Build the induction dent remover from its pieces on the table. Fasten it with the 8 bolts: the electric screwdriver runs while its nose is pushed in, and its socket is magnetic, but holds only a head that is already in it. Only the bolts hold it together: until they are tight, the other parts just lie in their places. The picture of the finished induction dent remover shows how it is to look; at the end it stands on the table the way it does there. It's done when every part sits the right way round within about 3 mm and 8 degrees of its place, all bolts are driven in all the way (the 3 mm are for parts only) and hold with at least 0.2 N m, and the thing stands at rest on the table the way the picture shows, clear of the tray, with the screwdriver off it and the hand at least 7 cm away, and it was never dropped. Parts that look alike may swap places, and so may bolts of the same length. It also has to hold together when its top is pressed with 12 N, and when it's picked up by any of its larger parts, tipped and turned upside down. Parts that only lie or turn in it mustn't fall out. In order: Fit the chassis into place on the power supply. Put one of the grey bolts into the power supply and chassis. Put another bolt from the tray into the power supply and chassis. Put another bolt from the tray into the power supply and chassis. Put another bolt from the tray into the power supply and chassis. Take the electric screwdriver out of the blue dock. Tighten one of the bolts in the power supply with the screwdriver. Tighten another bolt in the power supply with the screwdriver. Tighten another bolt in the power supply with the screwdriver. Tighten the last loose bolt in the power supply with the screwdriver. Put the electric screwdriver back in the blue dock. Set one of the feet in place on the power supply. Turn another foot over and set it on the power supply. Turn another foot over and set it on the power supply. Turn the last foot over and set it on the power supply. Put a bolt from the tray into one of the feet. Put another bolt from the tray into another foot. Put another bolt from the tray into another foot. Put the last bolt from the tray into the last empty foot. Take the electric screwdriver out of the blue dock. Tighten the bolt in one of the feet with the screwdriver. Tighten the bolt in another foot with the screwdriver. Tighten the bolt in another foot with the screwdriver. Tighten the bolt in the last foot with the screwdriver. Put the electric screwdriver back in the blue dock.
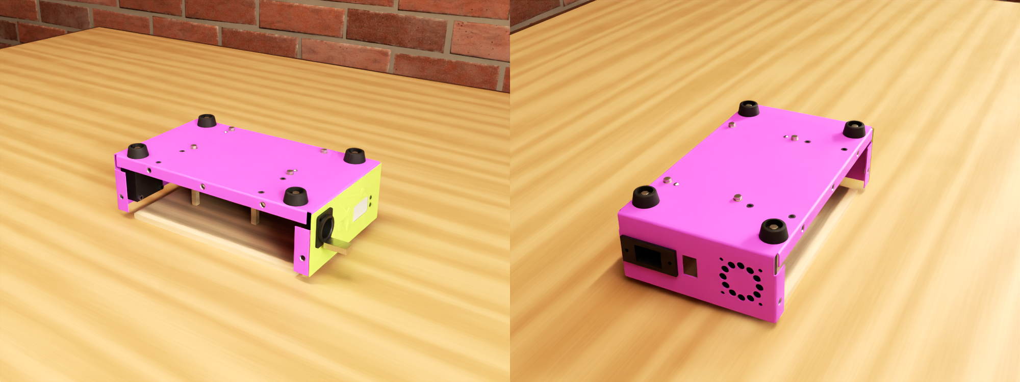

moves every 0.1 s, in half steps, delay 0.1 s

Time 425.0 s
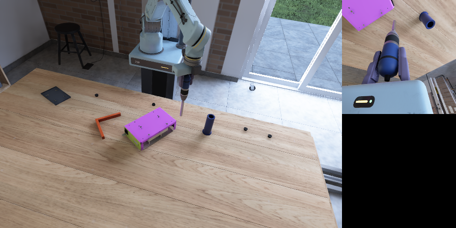C543 R524633434500600500591500542034e495561508

R445514488499524501500
R457516492500520503500
R467516493501516501500
R480516498500510500500
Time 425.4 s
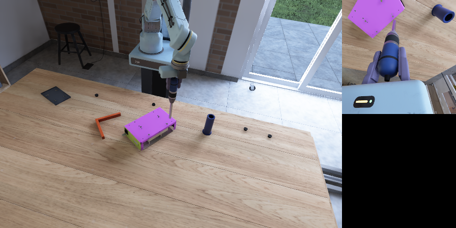C543 R514636432499600500596501527034e491562507

R489514500
hold
hold
R500498500
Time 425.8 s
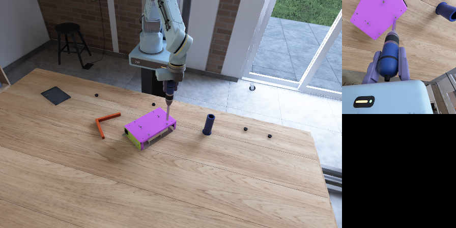C543 R512639432499600500597501525034e490562507

hold
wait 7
R501502501
R501504504
R503508506
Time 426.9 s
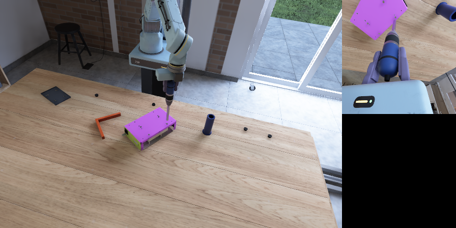C543 R512639433499600500597501525034e490562507

R501508504
R501508504
R500508503
R500508503
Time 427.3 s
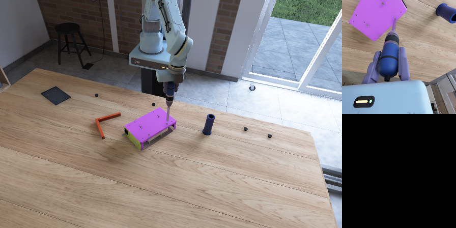C543 R513641433499600500597501525034e490562507

R501510501
R501508501
R500508500
R499508501
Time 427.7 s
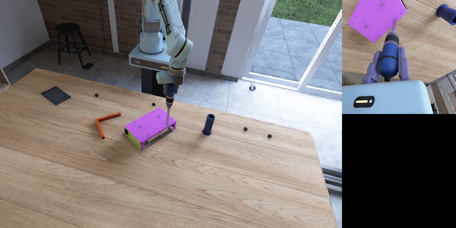C543 R513644434499600500597501525034e490563506

R499510501
R500508500
R500506500
R500504500
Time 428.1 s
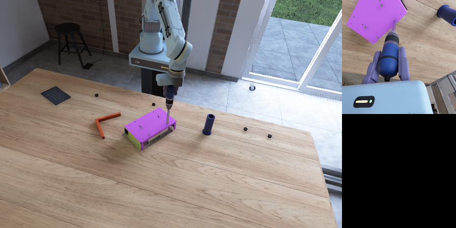C543 R513646434499600500597501525034e491563506

R500506500
R500508500
R500510500
R500510500
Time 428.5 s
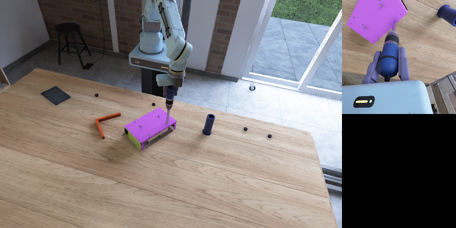C543 R513646434499600499597501525034e491563506

R500510500
R501512499
hold
R500508500
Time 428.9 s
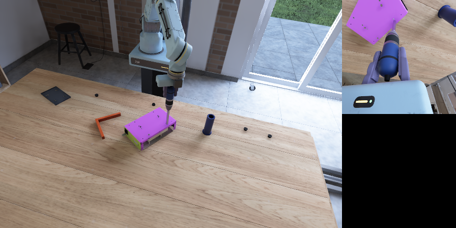C543 R513647434499600499597501525034e491564505

hold
hold
hold
R500508500
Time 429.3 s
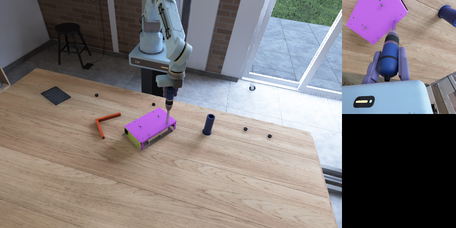C543 R513647434499600499597502525034e491564505

hold
R500510500
hold
hold
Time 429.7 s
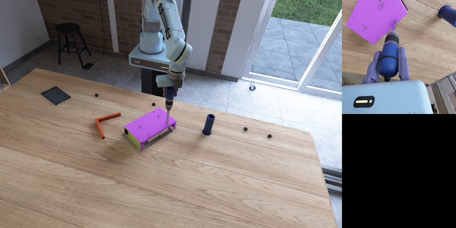C543 R513647434499600499597502525034e491564505

hold
hold
hold
R501510499
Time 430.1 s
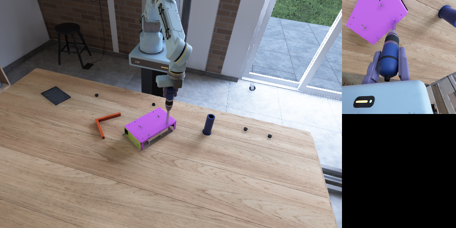C543 R513648434499600499597501525034e491564505

hold
hold
hold
hold
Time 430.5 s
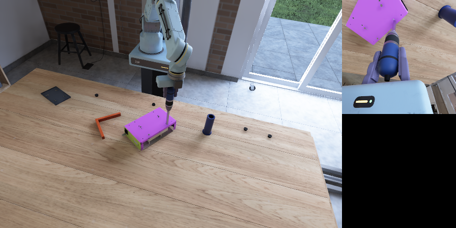C543 R513648434498600500597502525034e491564505

hold
hold
R500510500
hold
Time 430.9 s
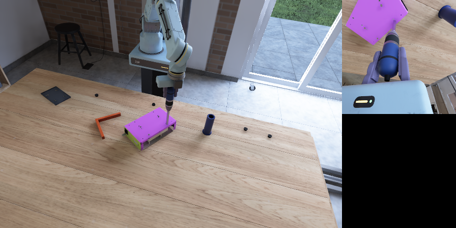C543 R513648434498600500597502525034e491564505

hold
hold
hold
hold
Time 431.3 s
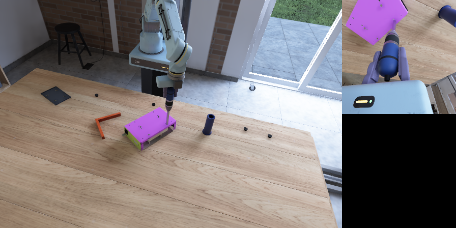C543 R513648434498600499597502525034e491564505

R500510500
hold
hold
hold
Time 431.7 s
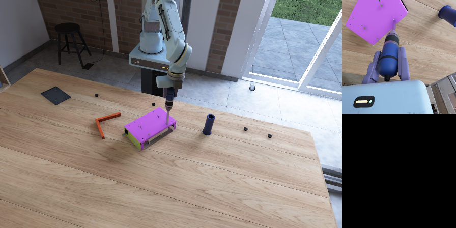C543 R513648434499600499597502525034e491564505

hold
R500510500
hold
hold
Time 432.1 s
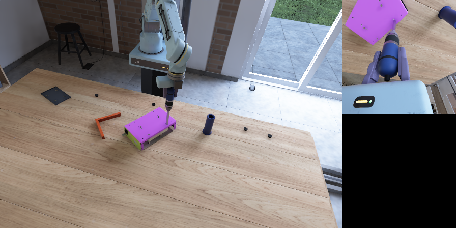C543 R513648434498600499596502526034e491564505

hold
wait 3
R500504500
R500498500
R500488500
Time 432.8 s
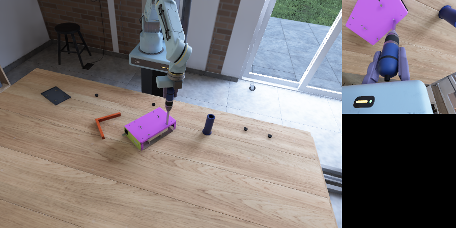C543 R513648434499600499597502525034e491564505

R500478500
R497464503500504500500
R492458509500508500500
R480462514500514500500
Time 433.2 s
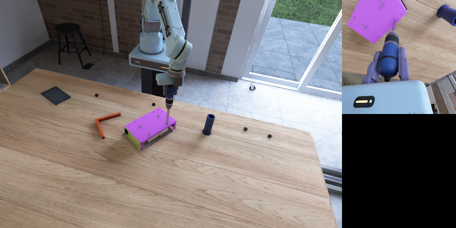C543 R512644434499600500597501524034e490562506

R468470525500520500500
R462478530500524500500
R465490530500524500500
R474500524500520500500
